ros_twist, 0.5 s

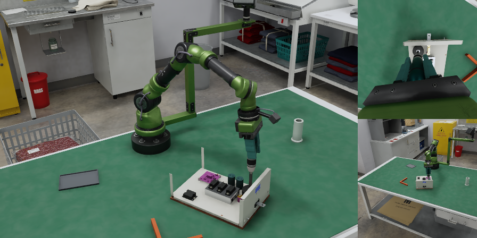R 521 145 193, 13 8 -99, 58 -81 1, 31. Camera 1417 -569 905, -79 40 -46, 47 88 -4

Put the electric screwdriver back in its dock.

twist: {linear: {x: -0.008, y: 0.014, z: 0.043}, angular: {x: 0.01, y: -0.01, z: 0.02}}
gripper: {position: 0.000}
